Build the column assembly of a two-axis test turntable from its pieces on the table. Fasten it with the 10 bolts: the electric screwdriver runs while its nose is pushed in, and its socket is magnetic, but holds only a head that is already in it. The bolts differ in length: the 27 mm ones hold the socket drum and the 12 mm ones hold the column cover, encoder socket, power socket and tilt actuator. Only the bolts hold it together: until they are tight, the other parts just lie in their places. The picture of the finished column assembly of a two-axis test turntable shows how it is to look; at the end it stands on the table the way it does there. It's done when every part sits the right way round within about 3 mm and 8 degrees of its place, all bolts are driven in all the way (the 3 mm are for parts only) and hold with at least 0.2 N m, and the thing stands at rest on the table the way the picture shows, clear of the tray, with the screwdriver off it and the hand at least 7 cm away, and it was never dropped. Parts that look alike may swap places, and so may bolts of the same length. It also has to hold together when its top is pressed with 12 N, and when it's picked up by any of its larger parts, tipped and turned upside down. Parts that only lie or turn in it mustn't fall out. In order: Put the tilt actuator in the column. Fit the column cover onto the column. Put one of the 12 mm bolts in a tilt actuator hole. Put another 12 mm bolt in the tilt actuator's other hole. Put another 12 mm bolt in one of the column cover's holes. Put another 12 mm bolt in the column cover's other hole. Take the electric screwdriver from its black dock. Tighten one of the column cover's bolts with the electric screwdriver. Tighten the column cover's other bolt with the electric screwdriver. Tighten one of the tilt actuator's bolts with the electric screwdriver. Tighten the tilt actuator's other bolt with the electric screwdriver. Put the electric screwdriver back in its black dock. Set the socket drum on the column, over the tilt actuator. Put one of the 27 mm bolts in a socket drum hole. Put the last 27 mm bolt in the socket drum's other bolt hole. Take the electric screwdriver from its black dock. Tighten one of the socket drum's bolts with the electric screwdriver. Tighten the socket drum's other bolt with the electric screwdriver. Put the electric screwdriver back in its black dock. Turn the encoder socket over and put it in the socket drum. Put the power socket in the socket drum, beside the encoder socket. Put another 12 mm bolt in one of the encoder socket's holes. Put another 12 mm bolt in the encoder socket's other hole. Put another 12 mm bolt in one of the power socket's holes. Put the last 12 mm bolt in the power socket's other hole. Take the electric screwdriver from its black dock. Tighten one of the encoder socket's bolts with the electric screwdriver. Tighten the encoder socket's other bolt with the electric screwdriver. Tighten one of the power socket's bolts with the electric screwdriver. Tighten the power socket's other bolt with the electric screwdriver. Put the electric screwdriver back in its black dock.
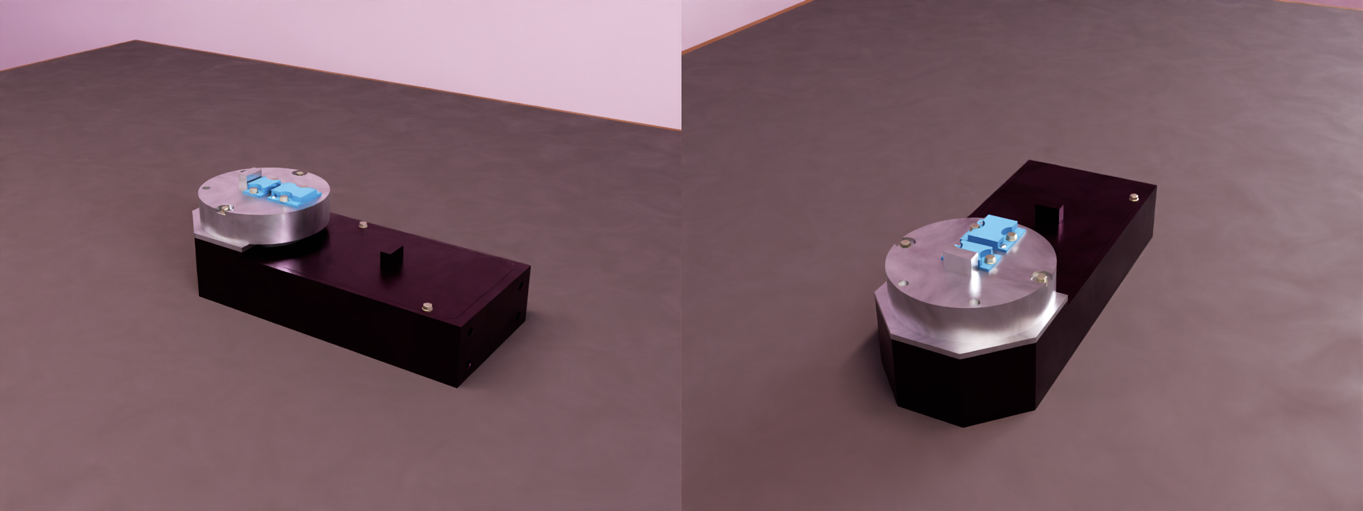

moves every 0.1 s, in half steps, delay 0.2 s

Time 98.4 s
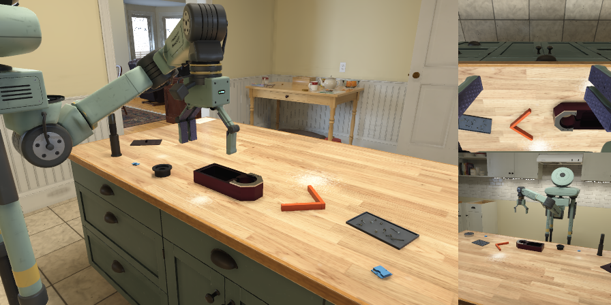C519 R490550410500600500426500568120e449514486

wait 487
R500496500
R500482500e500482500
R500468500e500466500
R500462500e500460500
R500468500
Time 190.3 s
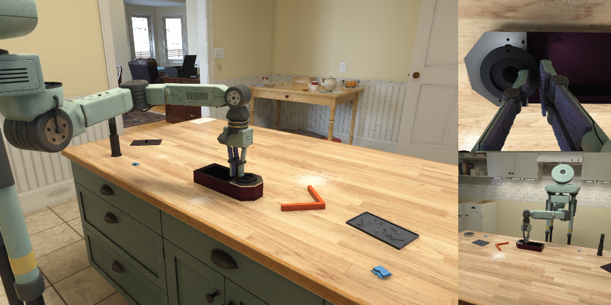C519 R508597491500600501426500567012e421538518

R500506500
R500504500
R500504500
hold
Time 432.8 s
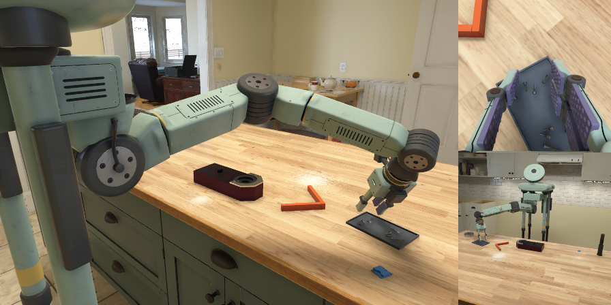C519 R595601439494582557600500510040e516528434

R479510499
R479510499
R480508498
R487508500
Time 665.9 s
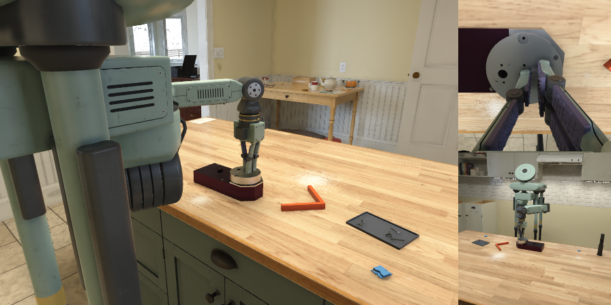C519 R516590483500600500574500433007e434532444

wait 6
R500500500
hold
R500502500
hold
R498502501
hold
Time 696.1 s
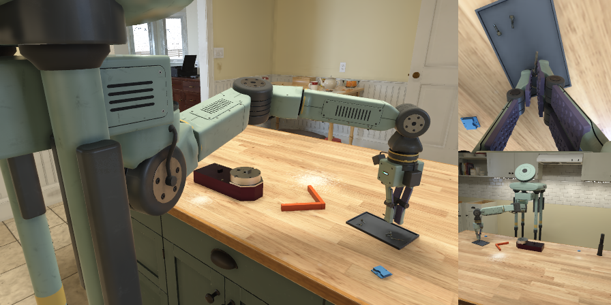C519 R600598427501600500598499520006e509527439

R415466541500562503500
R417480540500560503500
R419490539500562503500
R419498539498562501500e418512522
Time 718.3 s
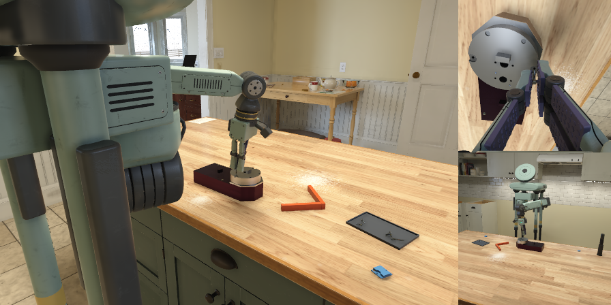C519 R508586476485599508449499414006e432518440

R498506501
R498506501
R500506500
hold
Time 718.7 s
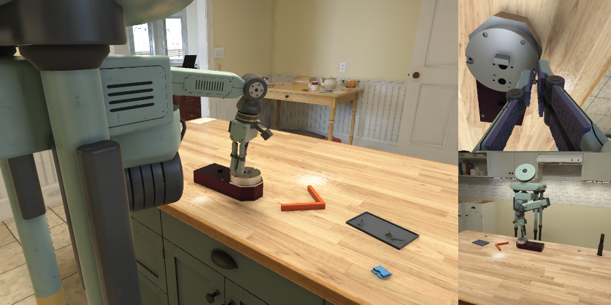C519 R508587476485599508449499414006e433518440

R500502500
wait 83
R500502500
R500506500
R500510500
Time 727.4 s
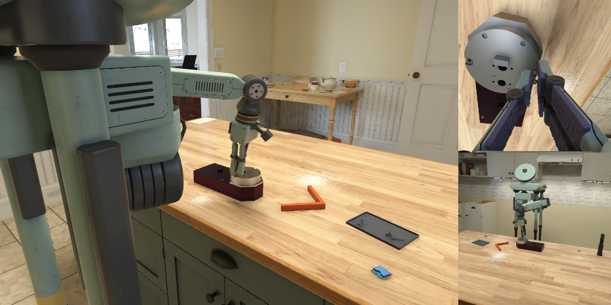C519 R508587476485599507449499414006e433519440

R500510500
R500510500
R500510500
R500510500500500500514
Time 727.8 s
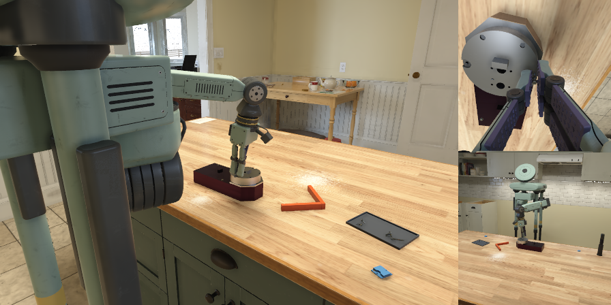C519 R508590476484599507449498414006e433520441

R500506500500500500509
hold
hold
R500498500
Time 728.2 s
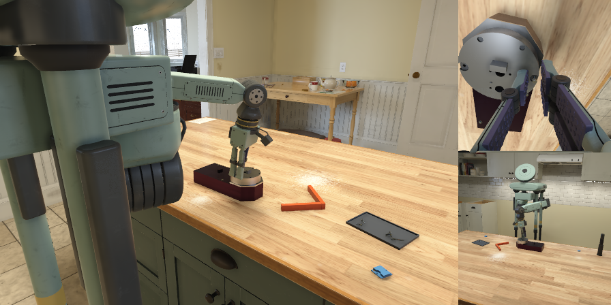C519 R508591476484599507449499414015e433520441

R500492500
R502484499
R503476498
R512474493501498502525
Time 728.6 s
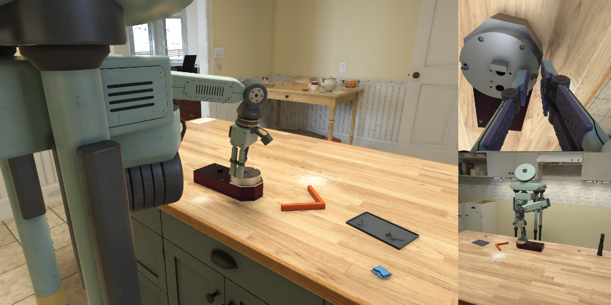C519 R508590476484599507449498414015e433520441

R530472484502496503500
R550472473505496506500
R566470464505494509500
R578470457505492509500
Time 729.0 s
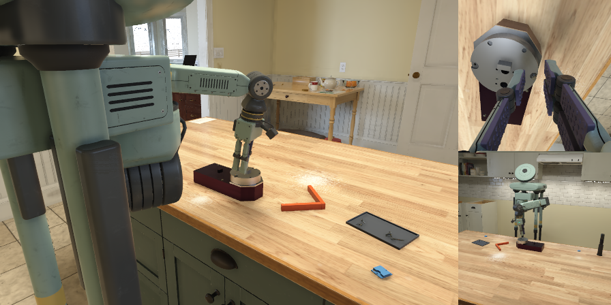C519 R513583473482598509451499413033e438516442

R586470450506492511500
R586474448506492511500
R590478447506492511500
R592482448506490511500
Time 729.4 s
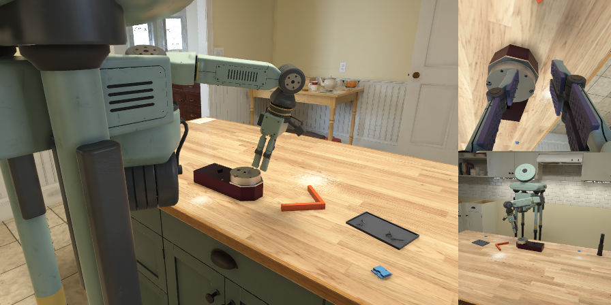C519 R530577463474596512456499410040e457510444

R592490448506490511500
R593494447504492512500
R593498447504492512500
R588506451506492511500
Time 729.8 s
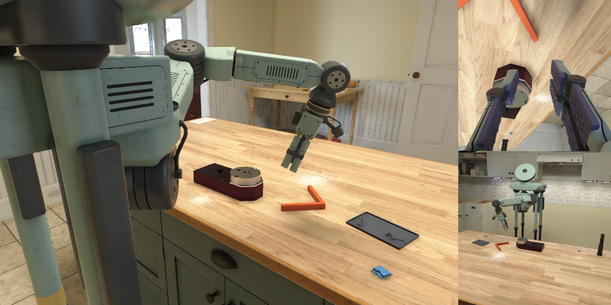C519 R548575454467593513462500407040e475509444

R588514453505492509500
R588524453505492509500
R588534451506492511500
R584544452506494511500
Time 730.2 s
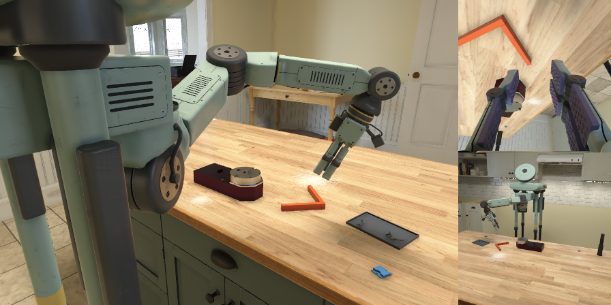C519 R566576443458590513468499405040e499512439

R579554455503494510500e601538441
R575562459503494508500
R571564461503494508500e590542427
R562562466503494508500
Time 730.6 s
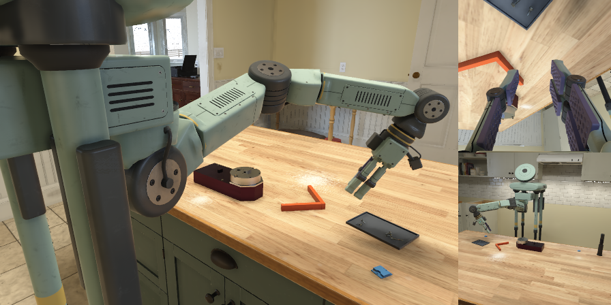C519 R586588432449585513474499403040e527523424

R553550474504496505500
R539542482502498503500
R524528489
R512518493500500500500
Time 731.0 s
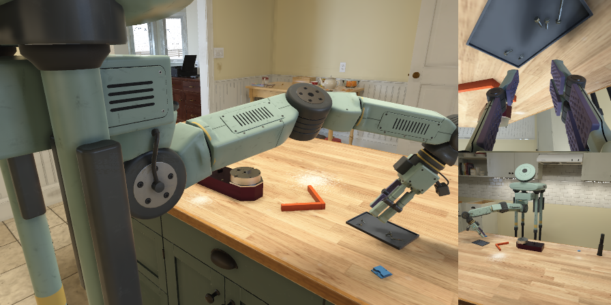C519 R597598426444582513478500403040e542535410

R509510495500500500500
R506506498
R504504499
hold
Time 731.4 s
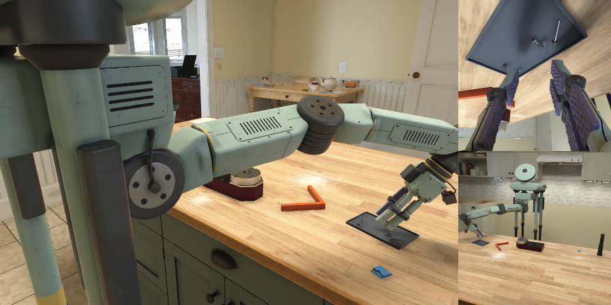C519 R599601425444582513478500402040e545538406

R500500500
hold
hold
hold
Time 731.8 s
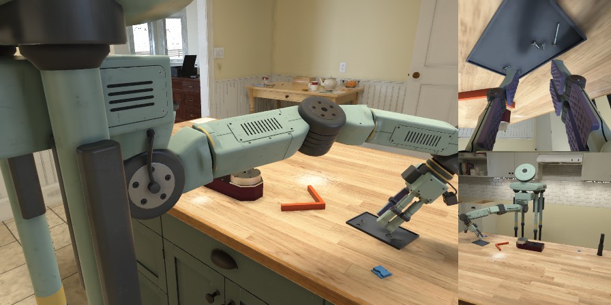C519 R599601425444582513478500403040e545538406

hold
hold
hold
hold
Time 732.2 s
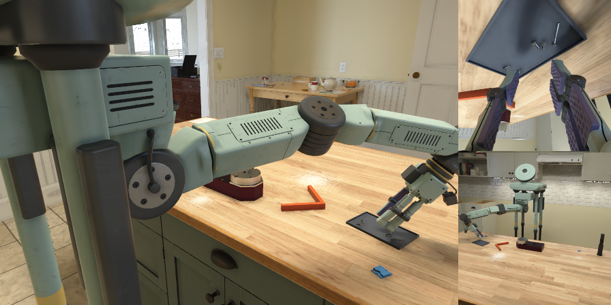C519 R599601425444582513478500403040e545538406

hold
hold
hold
hold
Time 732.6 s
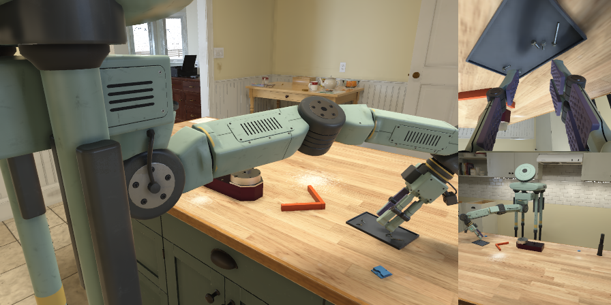C519 R599601425444582513478500403040e545538406

hold
hold
hold
hold
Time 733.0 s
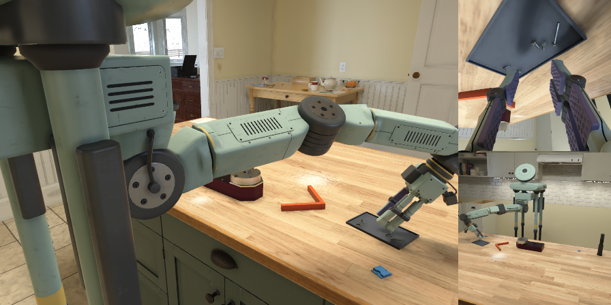C519 R599601425444582513478500403040e545538406

hold
hold
hold
hold
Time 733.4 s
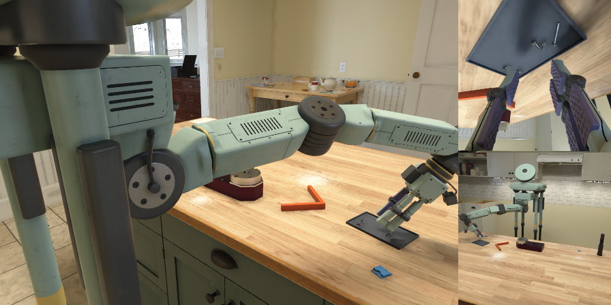C519 R599601425444582513478500403040e545538406

hold
hold
hold
hold
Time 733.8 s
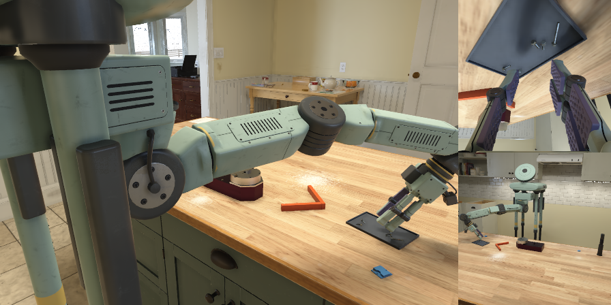C519 R599601425444582513478500403040e545538406

hold
hold
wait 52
R500504500
R501512502
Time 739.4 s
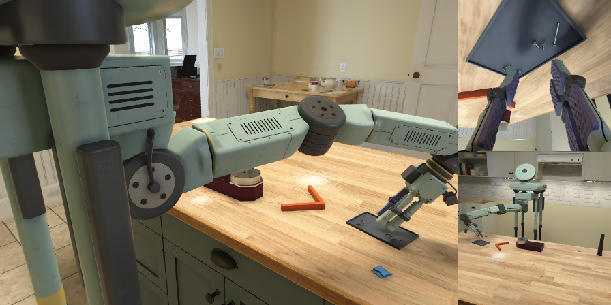C519 R599601425444582513478500403040e545538406

R500516503
R500518503
R498516501
R500514500
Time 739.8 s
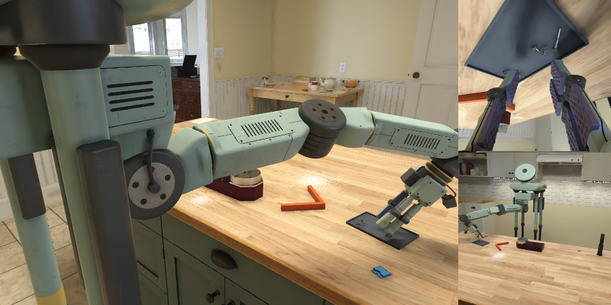C519 R599604425444582513478500402040e545540406

R500510500
R500506500
R502504499
R504502499
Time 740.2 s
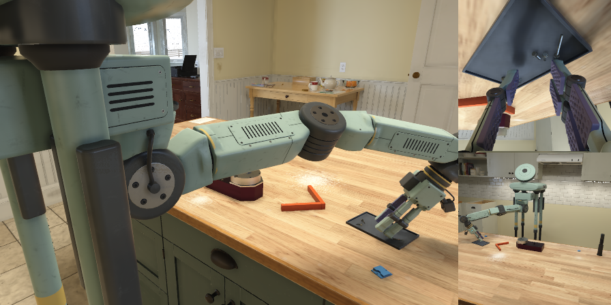C519 R599606425444582513478500402040e545541406

R509500498
R510500500
R509500498
R509500498
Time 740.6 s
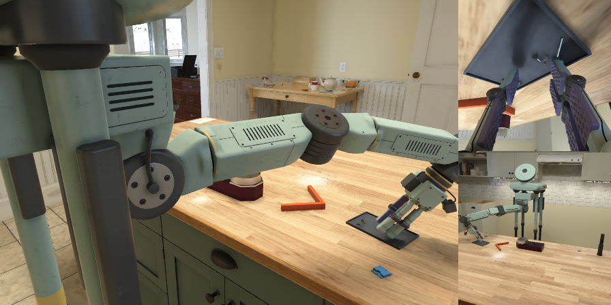C519 R601607425444582513478500402040e546542404

hold
R502498499
R500492500
R500484500
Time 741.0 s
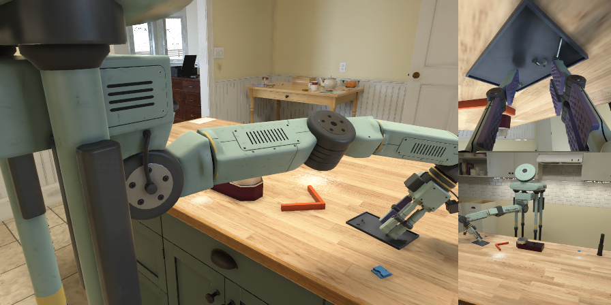C519 R602606425444582513478500403040e548544400

R500486500
R500492500
hold
hold
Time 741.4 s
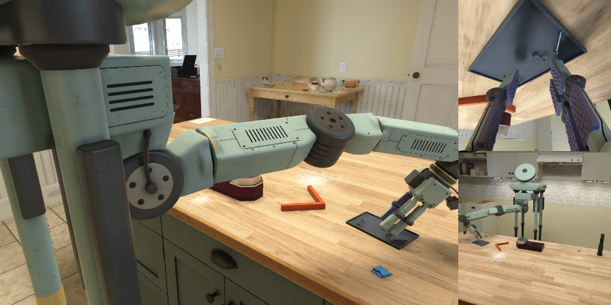C519 R602604425444582513478500402040e548542401

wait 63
R500498500500498497500
R498492501499496493500
R494488502496494485500
R490490500495492474500
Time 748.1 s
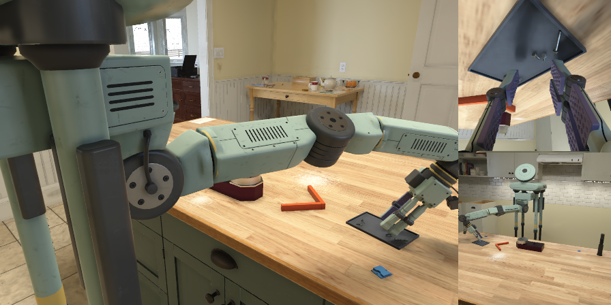C519 R602604424445582513478500402040e548542401

R487494500493488462500e417430601
R484500500493482452500
R483504498493476449500
R482504494496466450500
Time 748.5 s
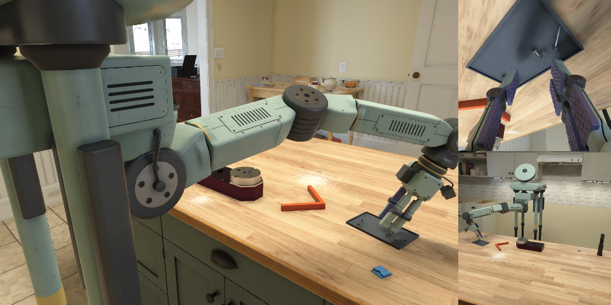C519 R600602425463593507485501401040e531528422

R483504488498454458500
R485502484499444470500
R489502483501440482500
R492502483501436492500
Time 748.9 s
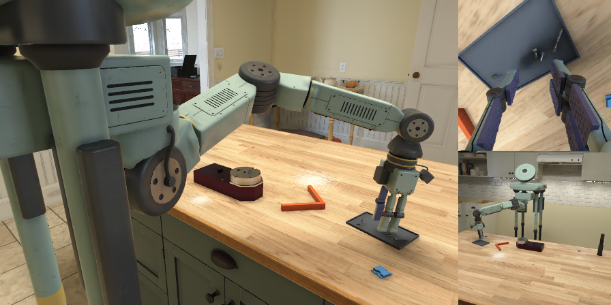C519 R596603423494600500513501401040e512519435

R493500485498436501500
R496498485493436508500
R500496484488440514500
R503496488479448522500
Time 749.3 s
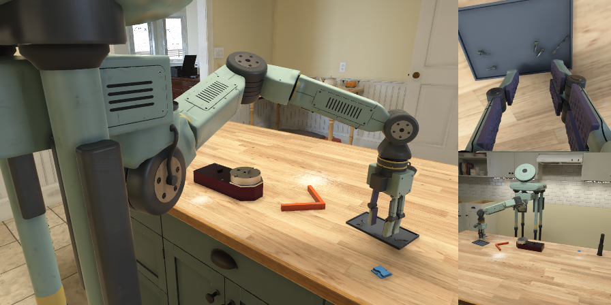C519 R594603419498600499556500417040e510516435

R505494491470456526500
R505496496461466528500
R506494501458474528500
R505496503463484524500
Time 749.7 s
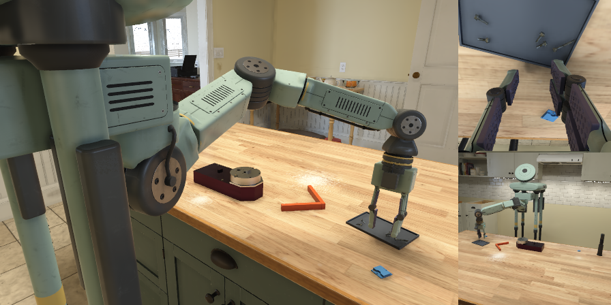C519 R595602417488598484580500440040e515521434

R504498502469490519500
R501500502479492512500
R501500502488496507500
R500500500492498503500
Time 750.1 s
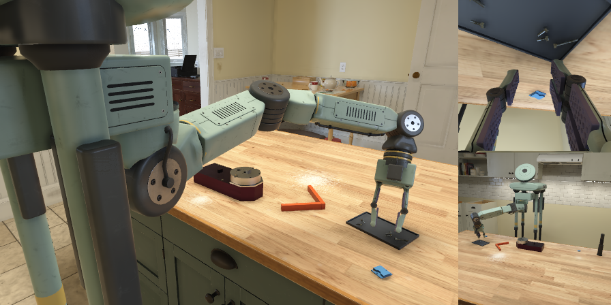C519 R596601418476586456588500452040e523533431

R500502500496498501500
R500500500498498501500
R500500500
hold
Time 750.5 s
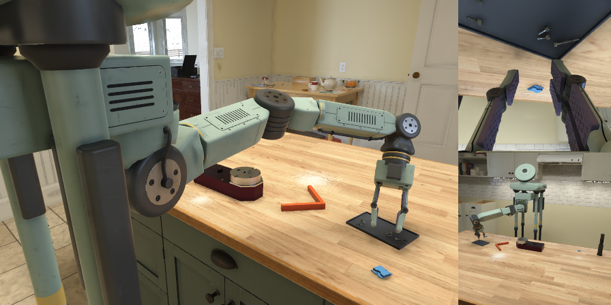C519 R596601418474582449589500454040e525537430

hold
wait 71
R500504500
R501510502
R501514502
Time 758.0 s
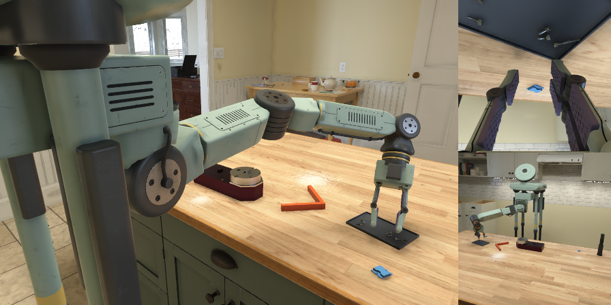C519 R596601418474582449589500455040e525537430

R502516499
R500514497
R500512500
R498508501
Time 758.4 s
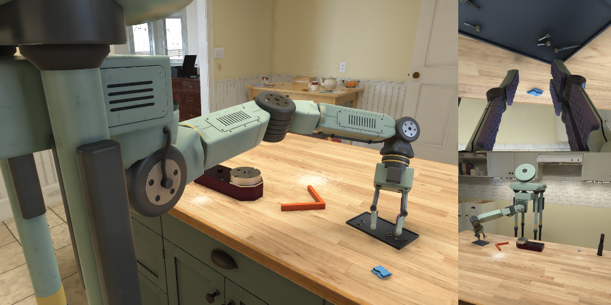C519 R596604418474582449589500455040e525538430

R500506500
R500504500
R501502502
R502500503
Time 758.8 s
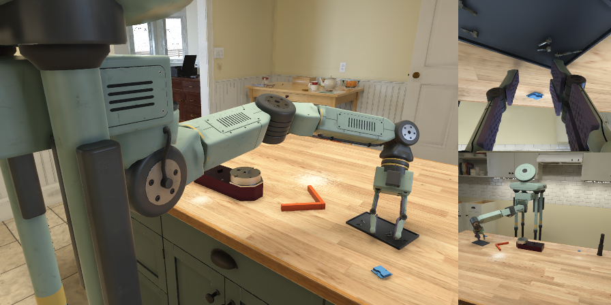C519 R596606418474582449589500455040e525540430

R504500505
hold
R501500504
R501500504
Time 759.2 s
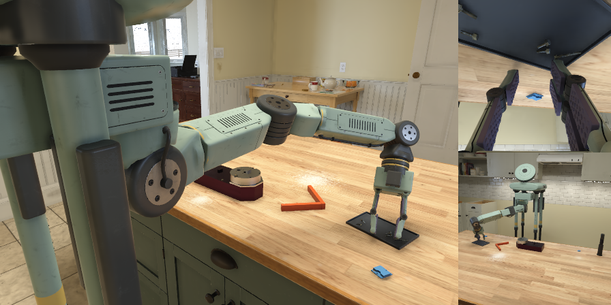C519 R597606418474582449589500455040e526540429

R502500506
hold
R502500503
R502500503
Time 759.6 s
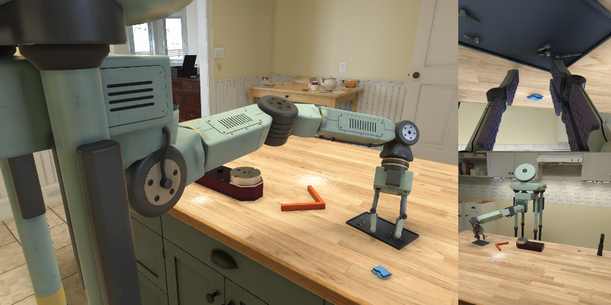C519 R597606419474582449589500455040e527540429

R502500503
R502500503
R502500503
R502500503
